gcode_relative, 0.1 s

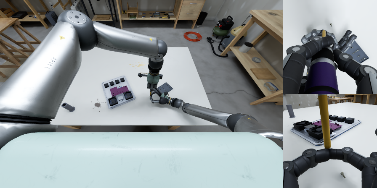R 501 -75 71, 35 94 -4, 94 -35 0, 0, tips 0 -8 128, 23 78 145, 0 3 130, -23 77 145. L 510 -79 192, 4 -2 -100, 98 -17 4, 25, tips 0 11 144, 23 -4 147, 0 -31 146, -23 7 141. Base. Head 0 60. Camera 122 -2 757, 50 0 -87, 0 -100 0

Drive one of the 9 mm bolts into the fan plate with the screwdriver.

T2 G91 G1 X-0.5 Y-0.6 Z0.2 A0.1 B0.0 C-2.8 S9.8
